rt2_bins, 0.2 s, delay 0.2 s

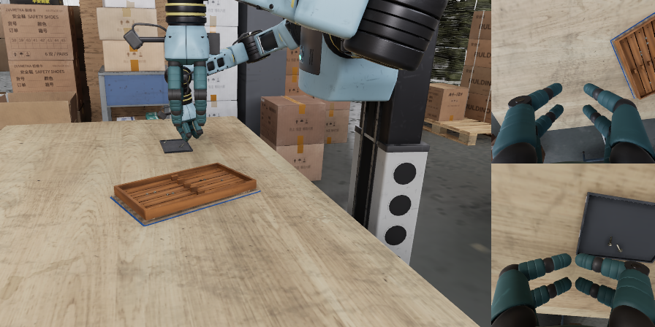R 411 -347 38, -16 -5 -99, 34 -94 0, 4, tips 19 -10 109, 19 10 109, -19 10 109, -19 -10 109. L 393 337 276, 0 0 -100, 0 -100 0, 29, tips 19 22 130, 19 -23 131, -19 -23 131, -19 23 131. Base. Camera 371 980 411, -10 -94 -32, -99 10 2

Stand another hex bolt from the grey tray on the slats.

0 129 122 124 128 128 127 247 128 128 128 128 128 128 128 128 128 128 128 128 128 128 128 128 128 128 188 128 128 128 128 128 128 128 128 128 128 128 128 128 128 128
